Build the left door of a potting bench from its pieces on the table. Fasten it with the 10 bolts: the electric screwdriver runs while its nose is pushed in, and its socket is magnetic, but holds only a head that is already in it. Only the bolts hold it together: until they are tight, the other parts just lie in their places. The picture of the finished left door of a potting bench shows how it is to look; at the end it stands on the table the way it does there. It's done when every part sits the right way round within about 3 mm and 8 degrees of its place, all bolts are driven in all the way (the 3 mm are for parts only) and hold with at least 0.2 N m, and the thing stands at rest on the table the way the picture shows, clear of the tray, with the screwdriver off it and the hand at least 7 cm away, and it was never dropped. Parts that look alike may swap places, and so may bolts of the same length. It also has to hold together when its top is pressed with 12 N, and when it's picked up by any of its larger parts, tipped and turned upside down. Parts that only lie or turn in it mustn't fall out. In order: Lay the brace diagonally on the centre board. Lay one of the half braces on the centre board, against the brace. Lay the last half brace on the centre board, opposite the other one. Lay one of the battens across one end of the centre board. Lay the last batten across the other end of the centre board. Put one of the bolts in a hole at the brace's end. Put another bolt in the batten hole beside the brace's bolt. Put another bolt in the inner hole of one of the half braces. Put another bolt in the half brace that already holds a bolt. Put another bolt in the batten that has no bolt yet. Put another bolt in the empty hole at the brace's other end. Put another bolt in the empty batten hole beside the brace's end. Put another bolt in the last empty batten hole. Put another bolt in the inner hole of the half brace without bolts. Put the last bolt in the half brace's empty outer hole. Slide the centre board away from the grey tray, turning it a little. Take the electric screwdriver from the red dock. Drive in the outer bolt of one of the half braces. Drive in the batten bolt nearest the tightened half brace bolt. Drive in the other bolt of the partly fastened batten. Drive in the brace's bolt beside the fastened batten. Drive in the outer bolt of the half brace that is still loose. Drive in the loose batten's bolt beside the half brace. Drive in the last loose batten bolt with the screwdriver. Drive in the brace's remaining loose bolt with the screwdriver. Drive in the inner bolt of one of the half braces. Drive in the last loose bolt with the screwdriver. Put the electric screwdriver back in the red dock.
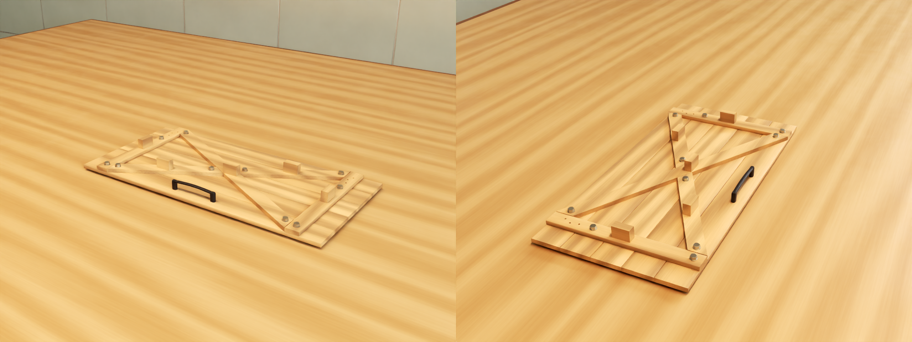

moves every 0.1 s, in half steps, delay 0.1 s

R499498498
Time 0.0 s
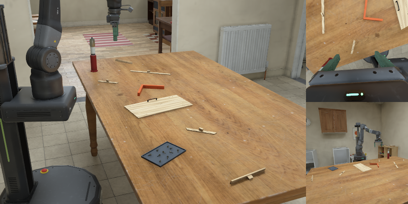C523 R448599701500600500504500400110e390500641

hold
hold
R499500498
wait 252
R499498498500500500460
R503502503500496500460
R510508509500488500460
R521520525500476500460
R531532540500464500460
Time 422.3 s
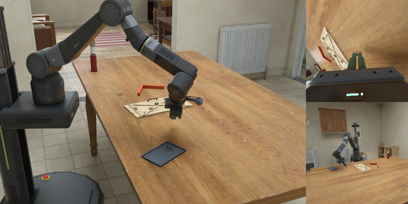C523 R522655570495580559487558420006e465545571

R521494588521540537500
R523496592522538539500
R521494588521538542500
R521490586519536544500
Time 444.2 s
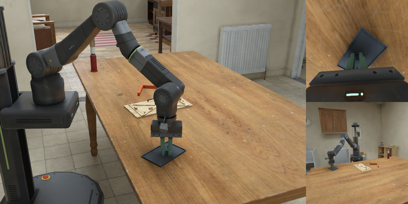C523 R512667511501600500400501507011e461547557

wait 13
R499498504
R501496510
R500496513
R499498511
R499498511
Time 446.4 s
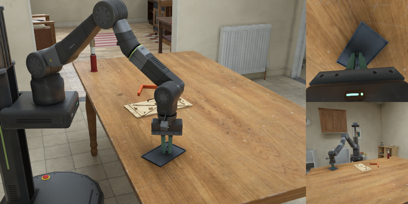C523 R513667515501600500400501507011e461545559

R499502504
hold
R499500503500500500489
hold
hold
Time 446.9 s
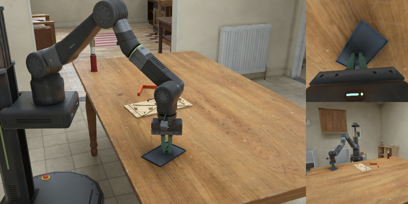C523 R513667515500600500400500507011e461545560

hold
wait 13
R498498501
R500492500
R499482503
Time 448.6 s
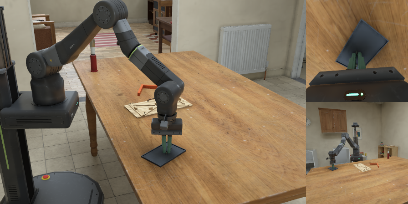C523 R513667515500600500400500507006e461545560

R496468508502500499500
R493460517506500498500
R490464533514502497500
R484474552520504497500
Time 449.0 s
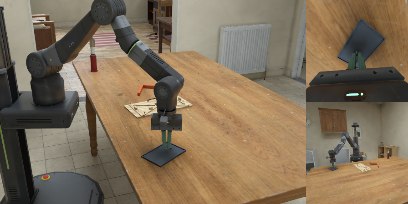C523 R512661517501600502400501507006e459542561

R476488572528504495500
R471494588533504493500
R466494592536506494500
R466488594538506493500
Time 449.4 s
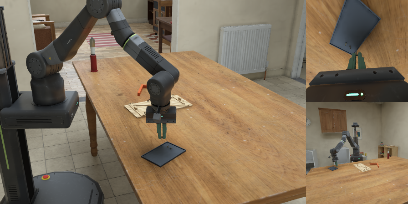C523 R508658531505598521401503510006e455536563

R466486592538506493500
R468486591538506493500
R469488589538506493500
R469488589538504493500
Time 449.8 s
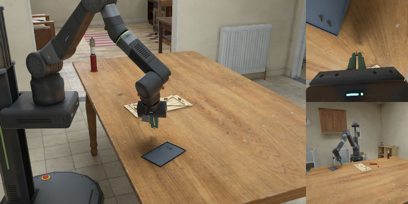C523 R501656551511589545401504516006e451531563

R470490591538504493500
R470492593538506493500
R471492590538506493500
R470490586538506493500
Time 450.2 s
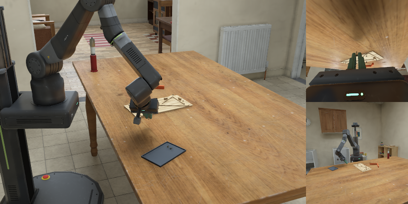C523 R495654570516573567402503521006e450531563

R468486587538506493500
R468486587536506494500
R470490584534504495500
R473496575532504493500
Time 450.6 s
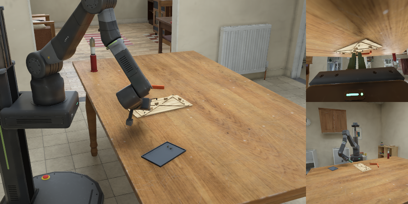C523 R489652588523552583403501526006e451533562

R478504558526504495500
R483514542518502498500
R489524523510500499500
R494528508
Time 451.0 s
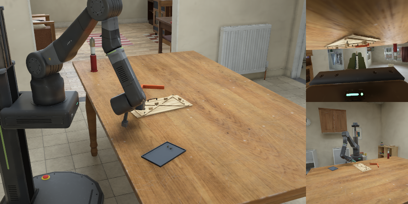C523 R484653601526535590404499528006e457540560

R496522501
R498514501
hold
hold
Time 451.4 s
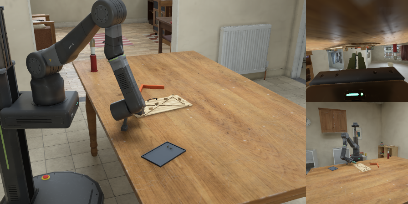C523 R483658602526533591404499528006e460545559

hold
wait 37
R498502505
R496504508
R496506508
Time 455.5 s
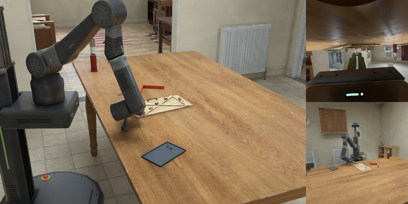C523 R483658602526533591404499528006e460545559

R496508506
R497510503
R494508502
R496504501499500498500
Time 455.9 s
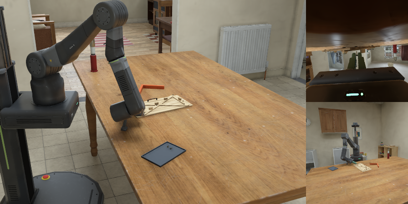C523 R483660603526533591404499528006e461547559

R497500499
R502500499
R503502501
R501502504
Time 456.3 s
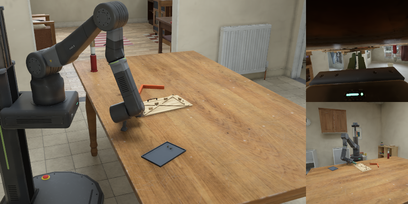C523 R483661603526533591404500528006e462547558

R498502505
hold
R495500504
R496498499
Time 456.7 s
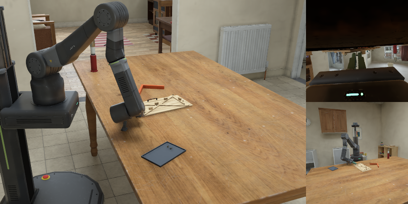C523 R483661603526533591404500528006e462548558

R501498497
R504498499
R503498503
R500500506
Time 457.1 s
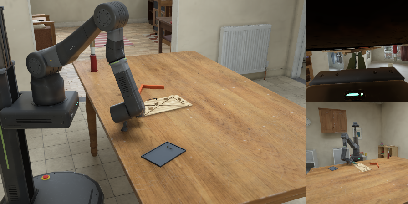C523 R483661603526533591404500528006e462548558

R496500506
R495500504
R496500499
R497502499
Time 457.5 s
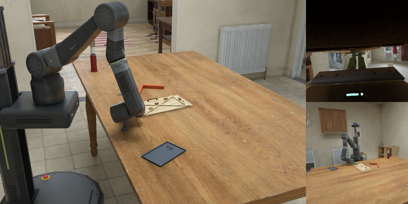C523 R483661603526533591404500528006e462548559

R499502498
hold
hold
hold
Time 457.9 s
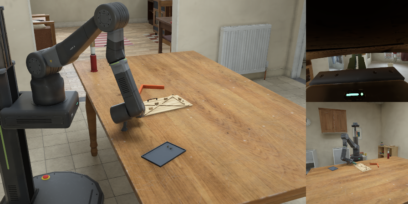C523 R483662603526533591404500528006e462548558

hold
hold
hold
R499500503500500500514
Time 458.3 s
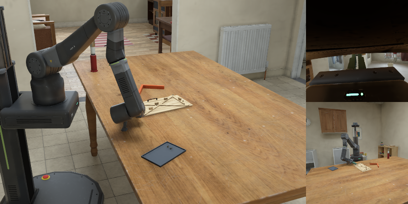C523 R483662603526533591404500528006e462548558

R499500503500500500504
hold
hold
hold
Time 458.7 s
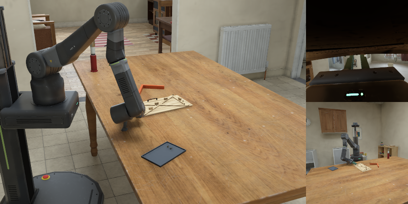C523 R483662603526533591404500528020e462548558

hold
R498498501
hold
hold
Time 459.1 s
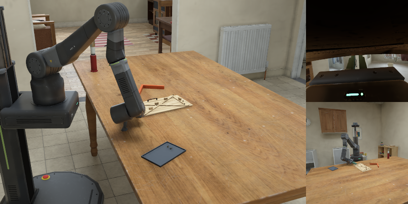C523 R483662603526533591404499528010e462548558

hold
hold
hold
hold
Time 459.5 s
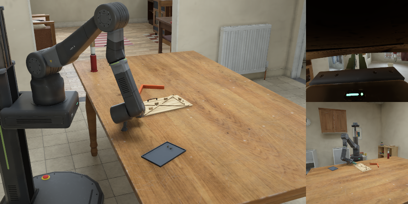C523 R483662603526533591404500528010e462548558

hold
hold
hold
hold
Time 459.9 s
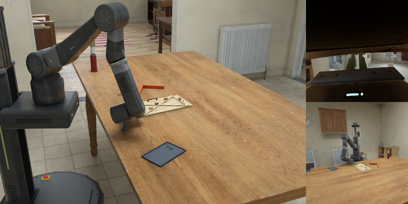C523 R483662603526533591404500528010e462548558

hold
hold
hold
hold
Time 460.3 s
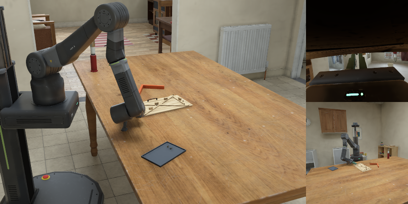C523 R483662603526533591404500528010e462548558

hold
hold
hold
hold
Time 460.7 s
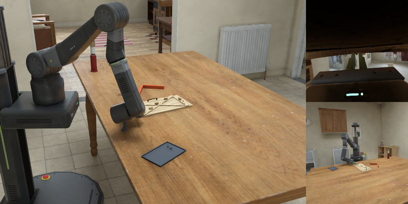C523 R483662603526533591404500528010e462548558

hold
hold
hold
hold
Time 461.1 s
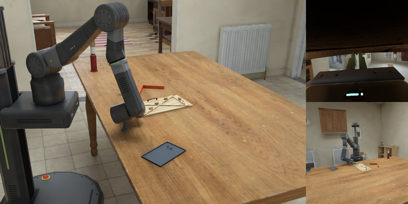C523 R483662603526533591404500528010e462548558

hold
hold
hold
hold
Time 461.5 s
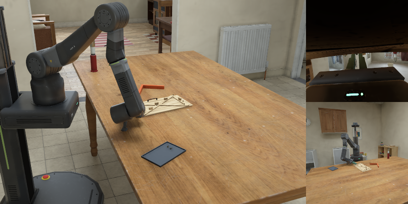C523 R483662603526533591404500528010e462548558

hold
hold
hold
hold
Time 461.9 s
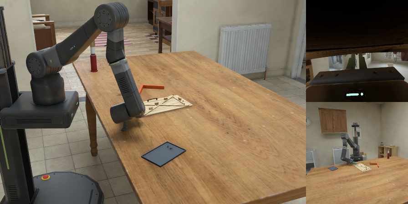C523 R483662603526533591404500528010e462548558

hold
hold
hold
hold
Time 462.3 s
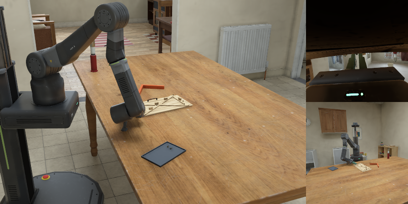C523 R483662603526533591404500528010e462548558

hold
hold
hold
hold
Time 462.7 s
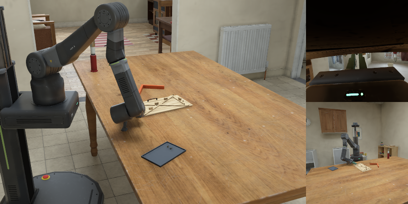C523 R483662603526533591404500528010e462548558

hold
hold
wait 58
R499496503
R499488503
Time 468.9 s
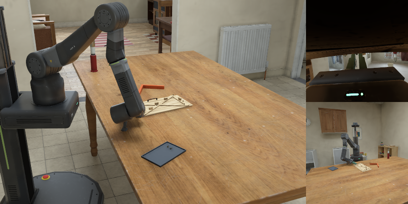C523 R483662603526533591404500528010e462548558

R498474501
R499464498499500496500
R503460490493496492500
R508462480487492486500
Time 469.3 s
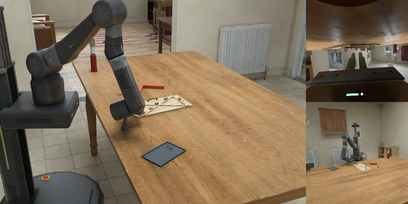C523 R483657603526533591404500528010e460544559

R512472466479486475500
R515484457472482467500
R518496454466478463500
R517502452464474462500
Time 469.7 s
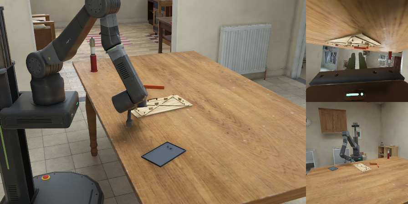C523 R486651596524542587404520517010e454535562

R517506450464472462500
R518506447464470462500
R517506445464468464500
R519504443465468465500
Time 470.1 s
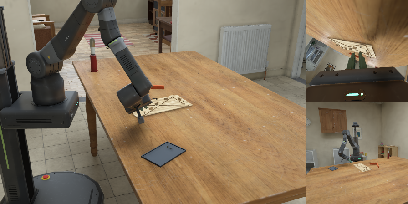C523 R490653585521558579413548488010e451532563

R519504445467466465500
R520504447466462467500
R521504449466460469500
R523504450467460471500
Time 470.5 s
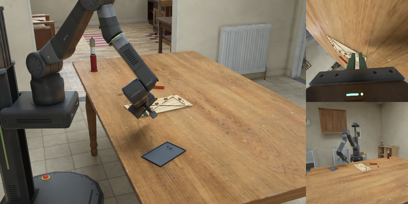C523 R495654572518571568435560454010e449530563

R521504449468460473500
R520502447468458475500
R520498447469454477500
R519498445468454479500
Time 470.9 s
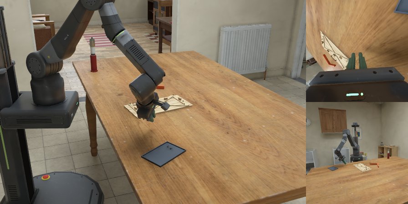C523 R500655560515582554466556424010e450530564

R521498444468454481500
R521500444471452482500
R520502447471450484500
R517502445470450487500
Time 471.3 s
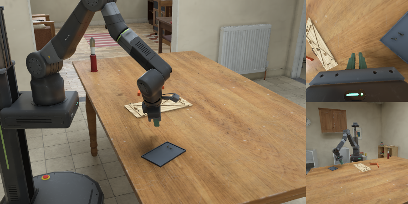C523 R505655548511591539504539408010e451531565

R517500445471448489500
R517500444472448493500
R519500445475448494500
R520500447475448496500
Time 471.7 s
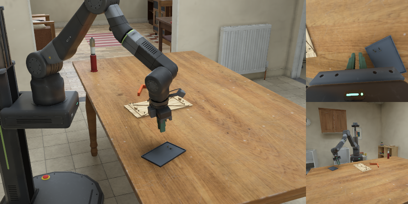C523 R509655535506597523542518411010e454534565

R521500449474448498500
R521502451477450500500
R519508456479456501500
R511518465484466501500
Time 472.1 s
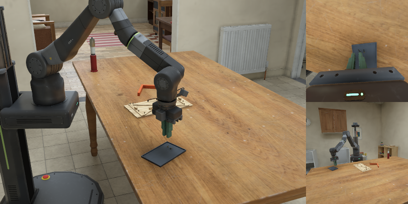C523 R514655525503600509570504429010e457538564

R506524479489480499500
R501524491495490498500
R499518498
R498512501
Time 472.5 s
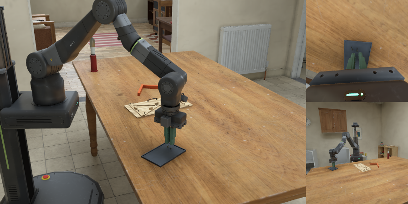C523 R517660518501600499584498446010e460542563

hold
hold
hold
hold
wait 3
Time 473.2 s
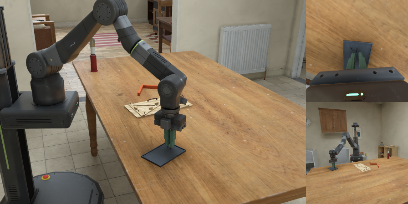C523 R517662518502600499584498446010e461543563

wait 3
R498500501
R498504501
R500508500500498500500
R501510502
R501512502500498500500
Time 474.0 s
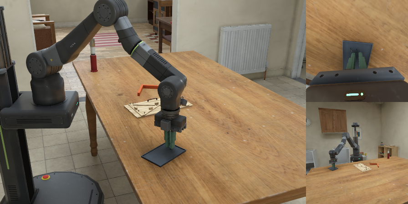C523 R517664518502600499585498447010e461544563

R499510503
R499508503
R499506503
R499504503
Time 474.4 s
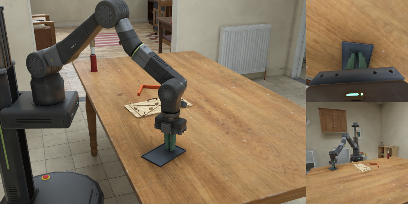C523 R517666518502600499585498447010e462545562

R499502503
R499500503500500500490
hold
R498498501
